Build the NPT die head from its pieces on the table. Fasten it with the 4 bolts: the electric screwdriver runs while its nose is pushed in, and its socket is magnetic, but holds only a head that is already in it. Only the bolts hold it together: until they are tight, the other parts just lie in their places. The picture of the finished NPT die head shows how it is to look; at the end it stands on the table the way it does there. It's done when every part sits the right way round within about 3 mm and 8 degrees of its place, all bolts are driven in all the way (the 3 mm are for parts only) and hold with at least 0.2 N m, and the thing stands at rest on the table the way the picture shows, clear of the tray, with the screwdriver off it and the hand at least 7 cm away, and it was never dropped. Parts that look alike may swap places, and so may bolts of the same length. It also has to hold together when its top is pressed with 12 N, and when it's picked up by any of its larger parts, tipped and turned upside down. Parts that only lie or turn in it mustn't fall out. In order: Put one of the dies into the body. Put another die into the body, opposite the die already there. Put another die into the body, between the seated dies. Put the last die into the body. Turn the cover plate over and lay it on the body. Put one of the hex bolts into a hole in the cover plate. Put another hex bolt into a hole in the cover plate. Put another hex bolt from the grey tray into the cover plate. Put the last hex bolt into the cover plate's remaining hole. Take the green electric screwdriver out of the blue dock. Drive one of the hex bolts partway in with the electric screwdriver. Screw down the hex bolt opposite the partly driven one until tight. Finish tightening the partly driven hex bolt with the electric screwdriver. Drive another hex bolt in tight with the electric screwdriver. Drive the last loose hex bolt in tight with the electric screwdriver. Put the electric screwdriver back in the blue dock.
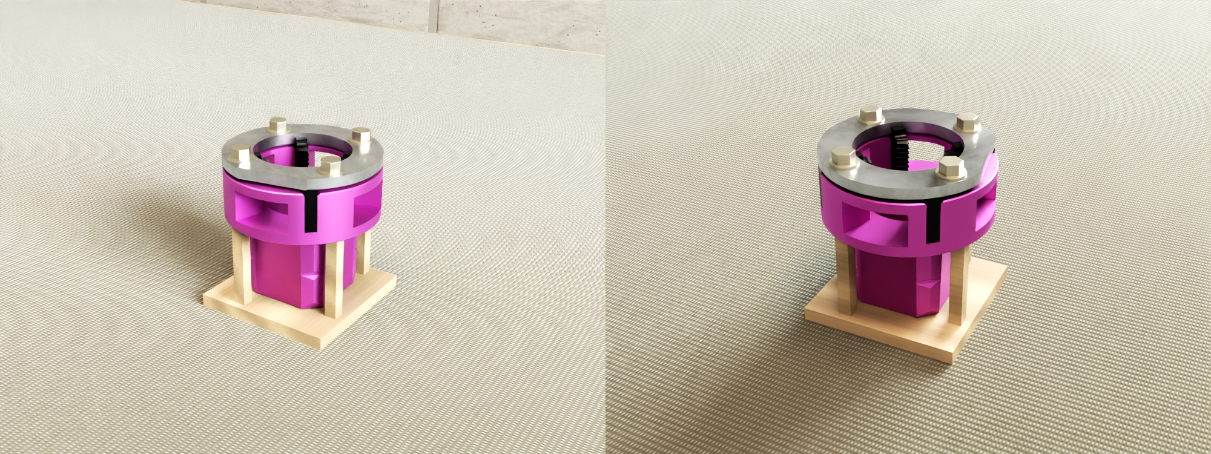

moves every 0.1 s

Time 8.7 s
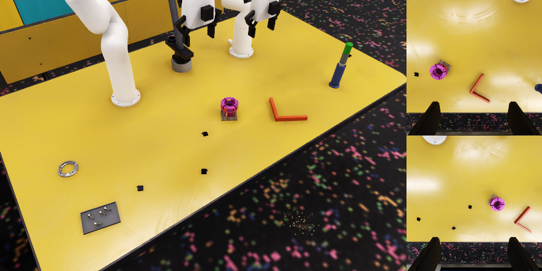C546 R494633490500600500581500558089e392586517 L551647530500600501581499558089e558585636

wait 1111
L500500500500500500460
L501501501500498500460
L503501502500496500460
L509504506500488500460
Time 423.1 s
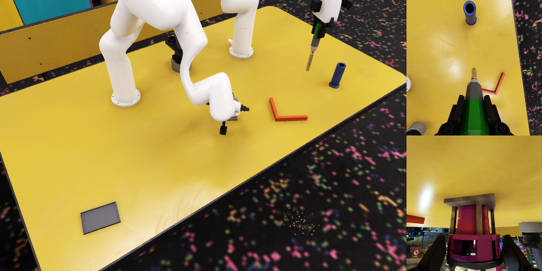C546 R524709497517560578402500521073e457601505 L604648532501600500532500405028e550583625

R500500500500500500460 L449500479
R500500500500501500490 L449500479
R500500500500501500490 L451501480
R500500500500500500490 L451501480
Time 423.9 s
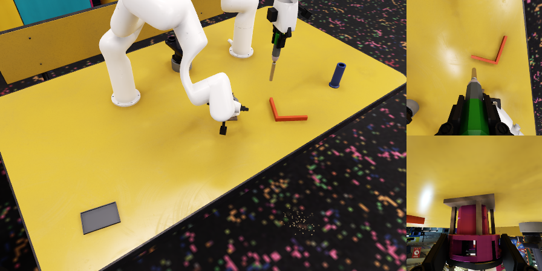C546 R524709497517560578402500521072e457601505 L563649515501600501532500405028e548583622

L449500478
L451501479
L452500479
L450500479
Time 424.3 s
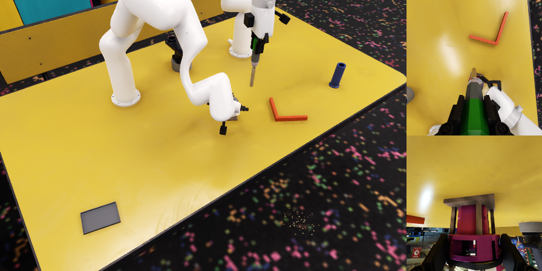C546 R524709497517560578402500521072e457601505 L543650506501600501532500405028e546583614

L452500480
L456501482
L465503486
L477506490
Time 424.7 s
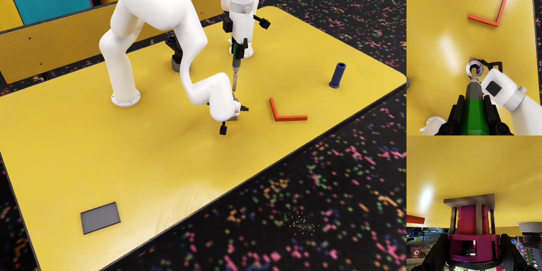C546 R524709497517560578402500521072e457601505 L526651500501600501532500405028e544584606

L488508494
L496508498
L499505500
hold
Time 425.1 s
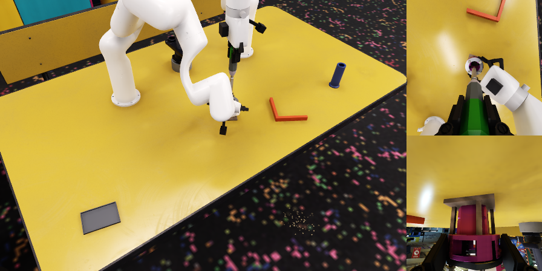C546 R524709497517560578402500521072e457601505 L524654499501600500532500405028e543585604

hold
hold
hold
hold
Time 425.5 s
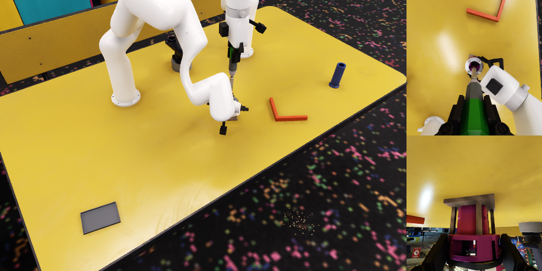C546 R524709497517560578402500521072e457601505 L524654499501600500532500405028e543585604

hold
hold
hold
hold
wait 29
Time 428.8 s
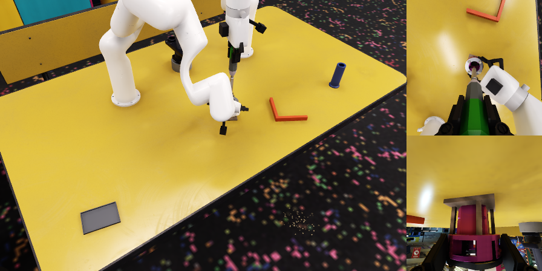C546 R524709497517560578402500521072e457601505 L524653499501600500532500405028e543585604

hold
hold
hold
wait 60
L501500499500501500500
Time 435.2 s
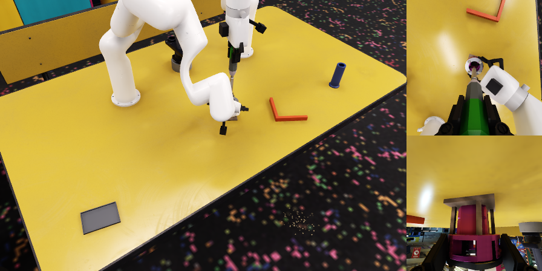C546 R524709497517560578402500521072e457601505 L524653499501600500532500405028e543585604

L502500499500502500500
L504502497500506500500
L507503496499511500500
L510505494499516500500
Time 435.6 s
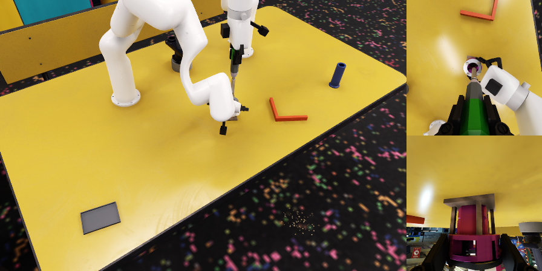C546 R524709497517560578402500521072e457601505 L526655497501600500521500402028e544585603

L512505494500518500500
L511505494500516500500
L509505495500514500500
L505504497499509500500
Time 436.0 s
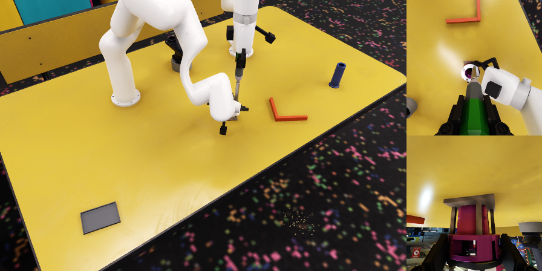C546 R524709497517560578402500521072e457601505 L531657495500600500499500400028e544585601

L502505499
L501503500500501500500
hold
hold
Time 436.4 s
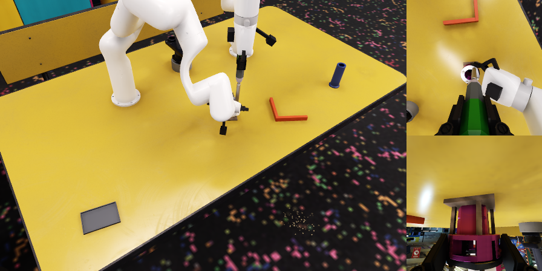C546 R524709497517560578402500521072e457601505 L531658495500600499497499400028e544585601

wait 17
L500500500
L500501500
L500502500
L500502500
L500501500
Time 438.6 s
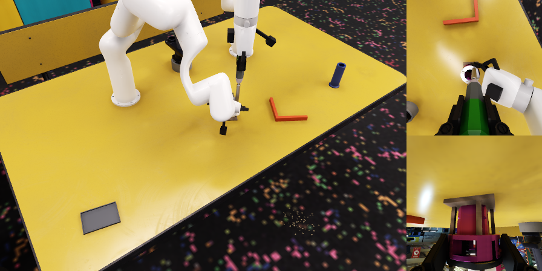C546 R524709497517560578402500521072e457601505 L531659495500600499497500400028e544585601

L500501500
L500501500
L500502500
hold
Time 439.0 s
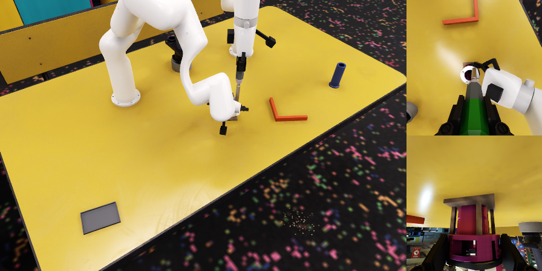C546 R524709497517560578402500521072e457601505 L531660495500600499497500400028e544585601

hold
hold
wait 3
L500502499
L500504499
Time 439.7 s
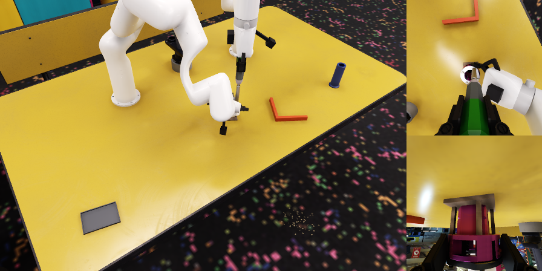C546 R524709497517560578402500521072e457601505 L531661495500600500497500400028e544586601

L500506500
L500508502
hold
L500506502
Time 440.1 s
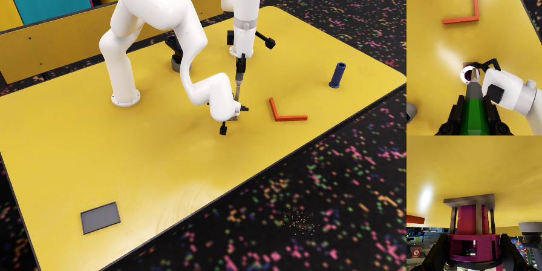C546 R524709497517560578402500521072e457601505 L531661495500600500497500400028e544586601

hold
L501507502
hold
hold
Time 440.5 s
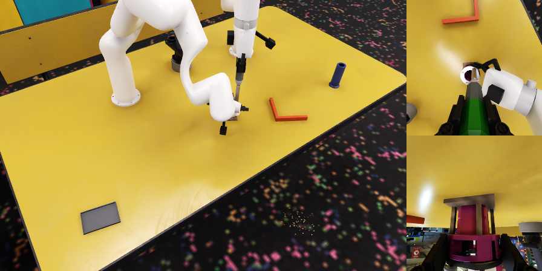C546 R524709497517560578402500521072e457601505 L531661495500600499497499400028e544585601

L500507501
hold
hold
hold
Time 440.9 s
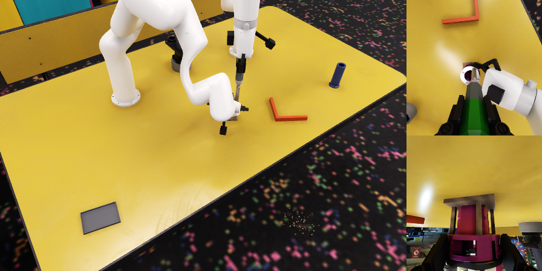C546 R524709497517560578402500521072e457601505 L531662495500600499497499400028e544585601

hold
hold
hold
hold
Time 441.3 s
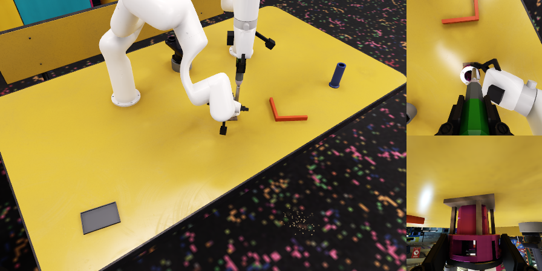C546 R524709497517560578402500521072e457601505 L531662495500600499497499400028e544585601

hold
hold
hold
hold
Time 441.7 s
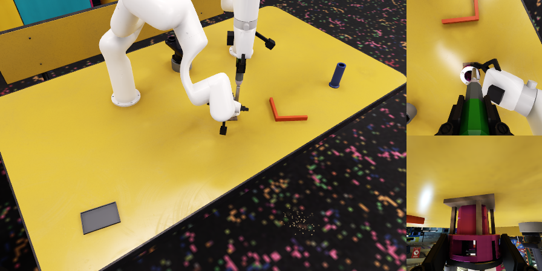C546 R524709497517560578402500521072e457601505 L531662495500600499497499400028e544585601

hold
hold
hold
hold
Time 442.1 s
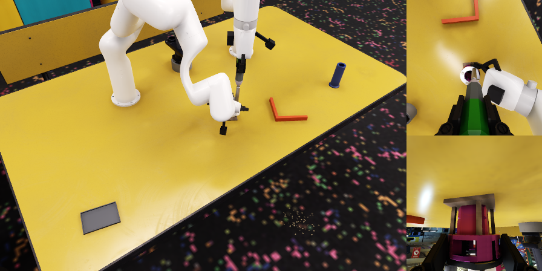C546 R524709497517560578402500521072e457601505 L531662495500600499497499400028e544585601

hold
hold
hold
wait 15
L500503501
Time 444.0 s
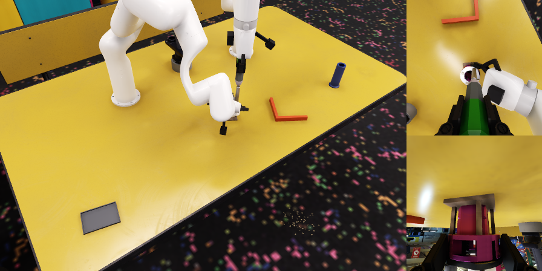C546 R524709497517560578402500521072e457601505 L531662495500600499497499400028e544585601

L500500500
L500496499
L499491498
L496486499
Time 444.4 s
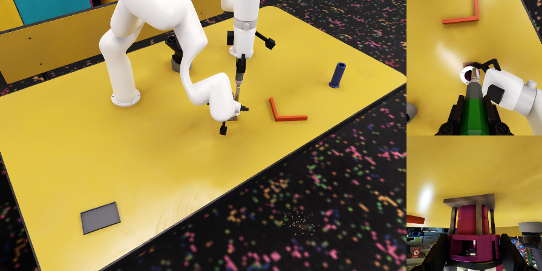C546 R524709497517560578402500521072e457601505 L531661495500600500497500400028e544586601

L488486501
R500500500500500500514 L479492505
R500500500500500500506 L473496508
L475494508
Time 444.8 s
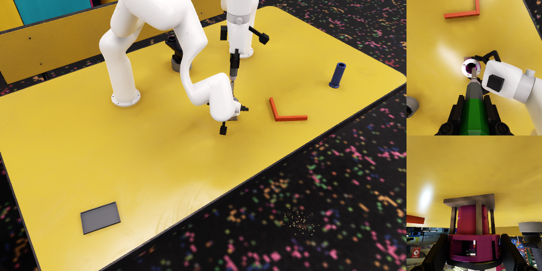C546 R524709497517560578402500521074e457601505 L524657496501600499497499400028e543585602

L481498506
L491502503
hold
R500503500 L498500500
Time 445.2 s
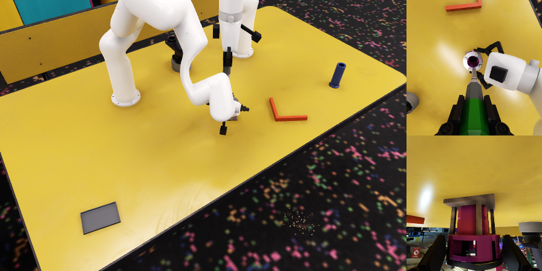C546 R524709497517560578402500521078e457601505 L519657498501600499497499400028e543585602

R500509500
R500512500500500500460
R500508500500500500460
R501503499500501500460
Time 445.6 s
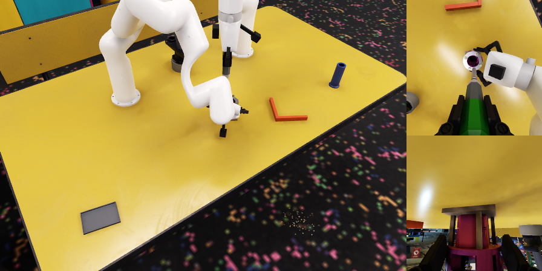C546 R524713497517560578402500521076e458603504 L518657498500600499497499400028e543585602

R500502500500501500460
R500502500500500500490
R500502500499500500490
R500502500499500500490
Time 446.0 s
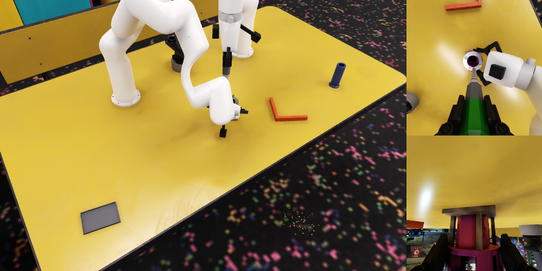C546 R524713497517560578402500521072e458603504 L519657498500600499497499400028e543585602

hold
hold
hold
hold
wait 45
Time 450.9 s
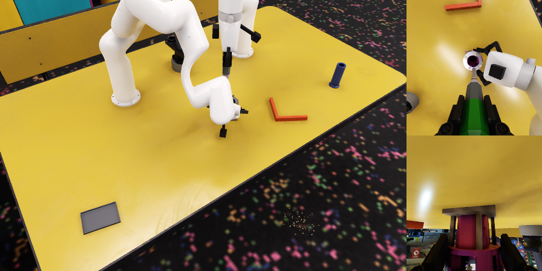C546 R524713497517560578402500521072e458603504 L519657498500600499497499400028e543585602

hold
hold
hold
hold
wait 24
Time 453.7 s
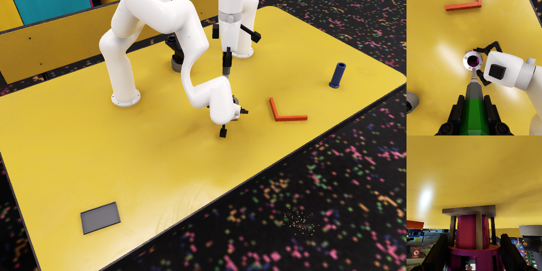C546 R524713497517560578402500521072e458603504 L519657498500600499497499400028e543585602

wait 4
L500499501
L500500503
L499500507
L499500510500501500500
